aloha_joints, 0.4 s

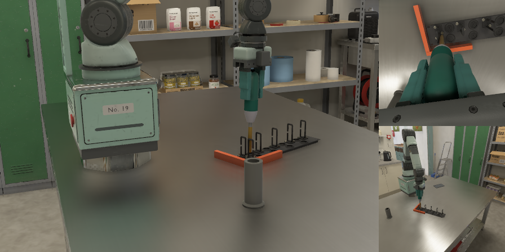R joints 21 28 3 128 -7 26 57, 344 -147 181, -4 -1 -100, 92 38 -4, 36. Camera -203 -1332 449, 29 92 -26, 95 -31 -3
[0.362, 0.490, 0.060, 2.236, -0.128, 0.453, 0.986, 0.38]

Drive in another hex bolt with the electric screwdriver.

[0.344, 0.484, 0.059, 2.249, -0.126, 0.446, 1.002, 0.27]
